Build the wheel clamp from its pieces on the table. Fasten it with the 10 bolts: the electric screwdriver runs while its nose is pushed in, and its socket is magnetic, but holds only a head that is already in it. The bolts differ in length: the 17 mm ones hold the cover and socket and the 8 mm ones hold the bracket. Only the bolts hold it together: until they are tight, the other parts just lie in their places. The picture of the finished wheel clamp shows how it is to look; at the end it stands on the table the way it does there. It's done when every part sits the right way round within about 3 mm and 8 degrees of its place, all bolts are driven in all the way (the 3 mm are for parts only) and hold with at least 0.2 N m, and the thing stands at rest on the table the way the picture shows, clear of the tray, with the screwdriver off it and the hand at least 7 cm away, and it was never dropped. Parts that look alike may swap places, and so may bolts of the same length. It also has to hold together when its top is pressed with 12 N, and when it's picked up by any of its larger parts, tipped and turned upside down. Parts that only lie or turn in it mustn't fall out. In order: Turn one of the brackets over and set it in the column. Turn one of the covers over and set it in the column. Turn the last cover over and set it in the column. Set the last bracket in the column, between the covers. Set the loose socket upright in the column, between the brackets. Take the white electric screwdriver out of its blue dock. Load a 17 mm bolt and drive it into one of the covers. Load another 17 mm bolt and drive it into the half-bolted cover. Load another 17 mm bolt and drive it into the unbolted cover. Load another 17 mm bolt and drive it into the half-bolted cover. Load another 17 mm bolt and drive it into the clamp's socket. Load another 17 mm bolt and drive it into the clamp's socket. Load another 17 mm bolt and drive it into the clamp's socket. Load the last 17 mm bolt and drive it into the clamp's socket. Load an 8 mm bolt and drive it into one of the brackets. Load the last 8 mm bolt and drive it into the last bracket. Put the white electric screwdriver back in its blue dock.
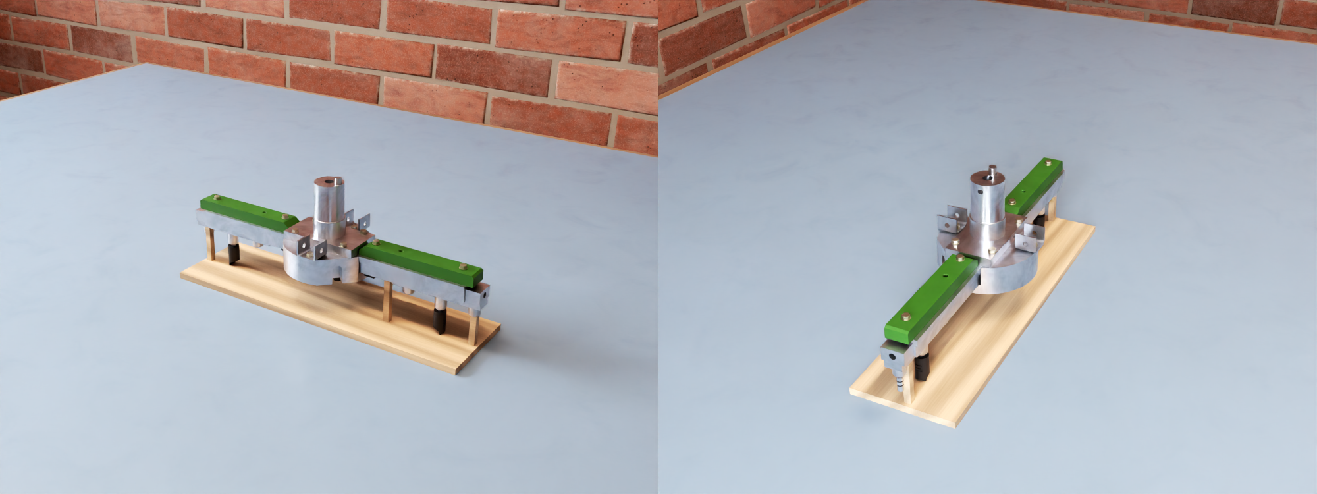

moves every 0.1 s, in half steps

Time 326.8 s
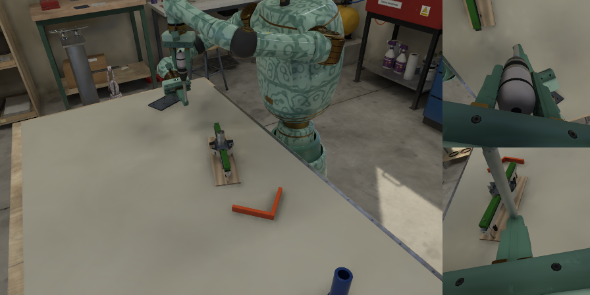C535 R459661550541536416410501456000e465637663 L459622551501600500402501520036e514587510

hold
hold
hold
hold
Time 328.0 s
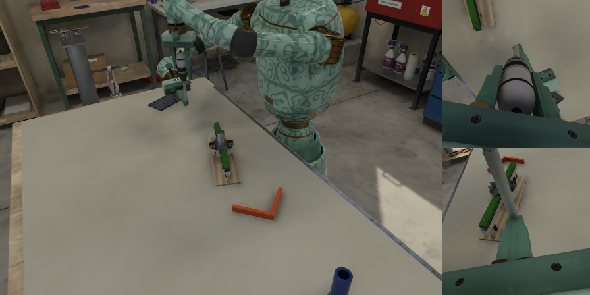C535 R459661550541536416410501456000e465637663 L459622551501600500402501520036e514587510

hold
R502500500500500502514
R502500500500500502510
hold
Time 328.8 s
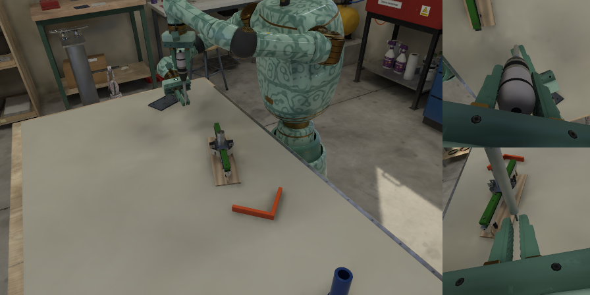C535 R459662553541538417410501456010e465637665 L459622551501600500402501520036e514587510

R478522571532504495500
R475530587546506493500 L504490498
R473532595554510494500e491438536 L510478490
R473534595556512496500 L521472473
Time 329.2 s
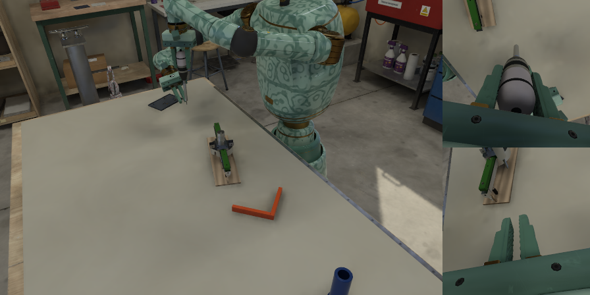C535 R453668571540559430409518464010e464627673 L459620550501600500402501520036e515586509

R471532597558514498500 L536482445
R471532597558516498500 L548496423
R471532597558516502500 L554502416
R471532601558518504500 L556502416
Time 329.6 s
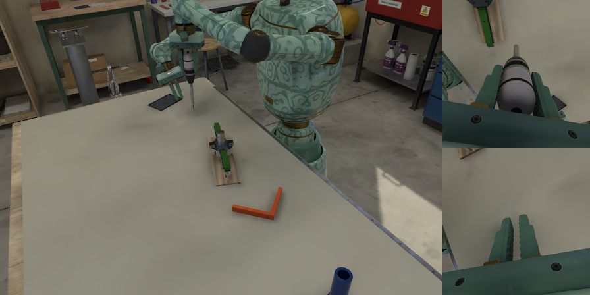C535 R447675592534583456406531485010e463618678 L468619536500600500402500520036e523586493

R469530603556520508500 L556502418
R469528603554522510500 L556502418
R469528601554524512500 L556502416
R467526601554524516500 L556502416
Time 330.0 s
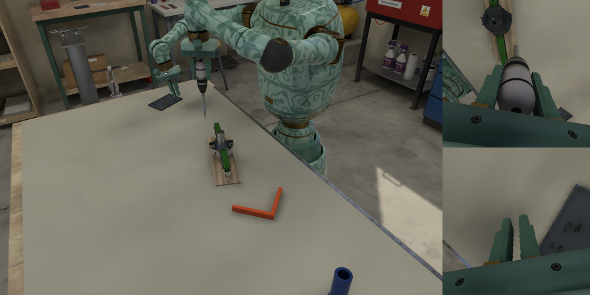C535 R440682615524596487404526513010e464612681 L480620517500600500402500520036e537587478

R467526603554524518500 L556502416
R471526595549522519500 L552504421
R476530577540518517500 L548514429
R484534556528512513500 L538526445
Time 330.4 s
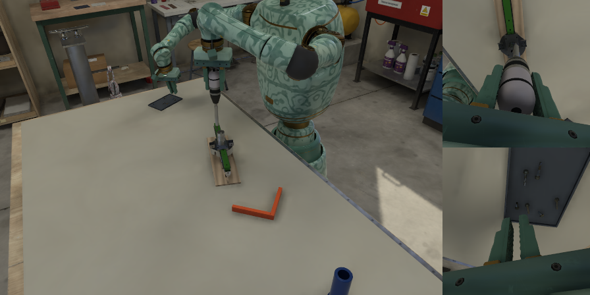C535 R434688635512598517406506534010e464610681 L491622500500600500402500520036e552589467

R491536528516506506500 L523536469
R498530508 L510544486
L504546496
L502542500502500500500
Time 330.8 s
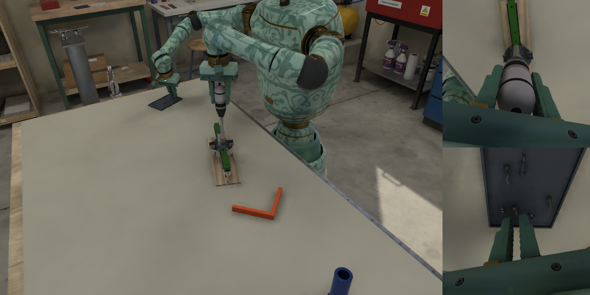C535 R433694639510597524407501537010e464613680 L494632496501600500402501520036e557595464

L502538502
L502528502
L502512502
hold
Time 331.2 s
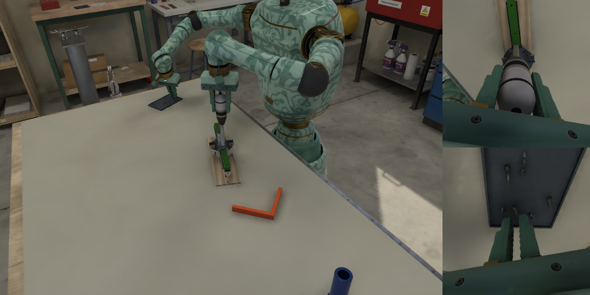C535 R433694639510597524407501537010e464613680 L494639496501600501402500520036e557599463

hold
L500496500
hold
hold
hold
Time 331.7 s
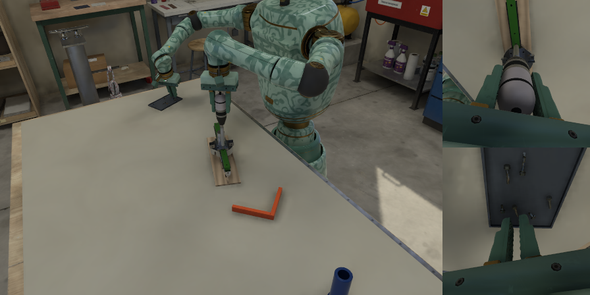C535 R433693639510597524407501537010e464613680 L494638496501600501402500520036e557599463

hold
hold
hold
hold
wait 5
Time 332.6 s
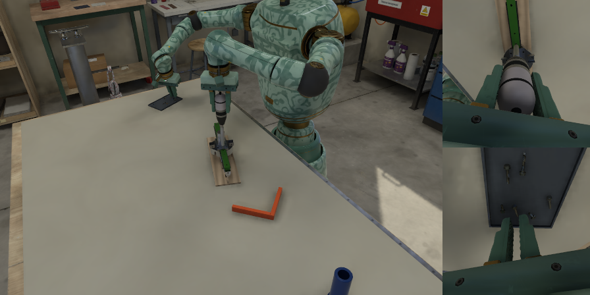C535 R433693639510597524407501537010e464613680 L494638496501600501402500520036e557599463

hold
hold
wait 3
L502498500
L502500500
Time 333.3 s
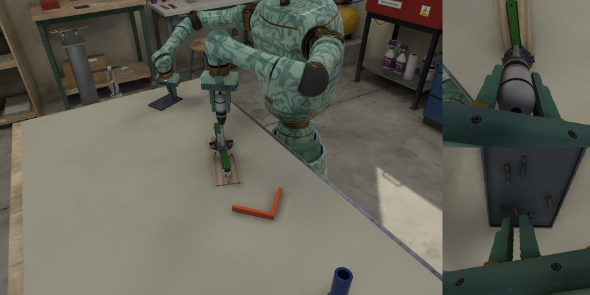C535 R433693639510597524407501537010e464613680 L494639496501600501402500520036e557599463

L500502498
L500504498
L502506500
L502504502
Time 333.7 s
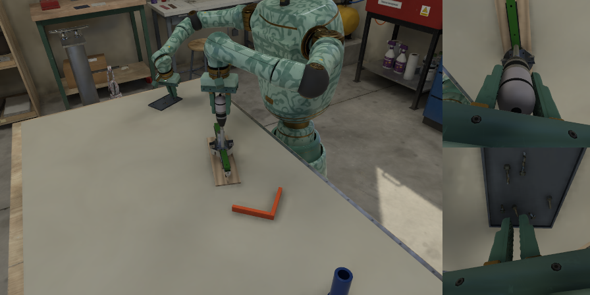C535 R433693639510597524407501537010e464613680 L494640495501600501402500520036e558600463

hold
hold
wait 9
L502500500
L502504500
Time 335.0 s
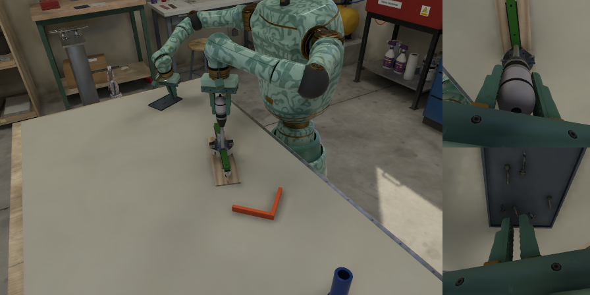C535 R433693639510597524407501537010e464613680 L494641495501600501402500520036e558601463

L502506500
L502506500
L502504502
hold
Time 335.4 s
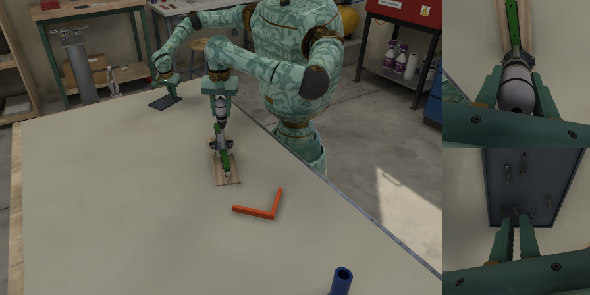C535 R433693639510597524407501537010e464613680 L494642495500600501402500520036e558602463

hold
R500500500
hold
hold
